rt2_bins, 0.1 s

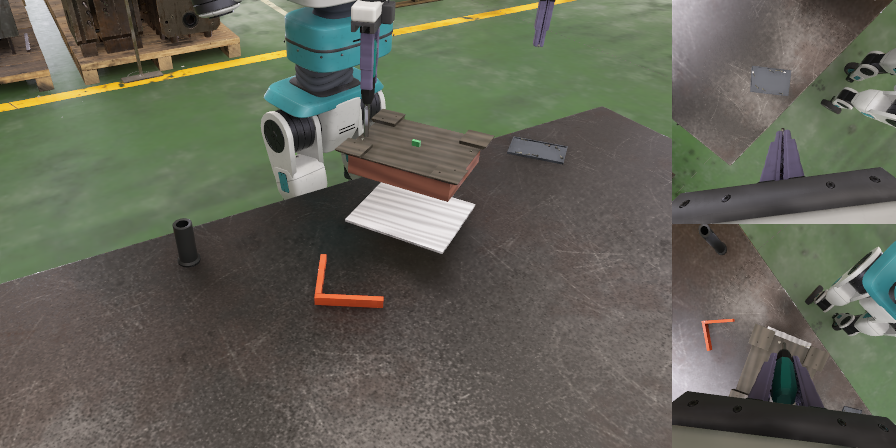R 391 -224 317, 0 0 -100, -55 84 0, 27. L 400 390 262, -1 1 -100, -76 -65 0, 2. Base. Camera 1230 -1032 802, -61 52 -59, 65 76 0

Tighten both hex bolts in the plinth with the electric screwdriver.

0 129 127 129 128 128 128 221 128 128 128 128 128 128 255 128 128 128
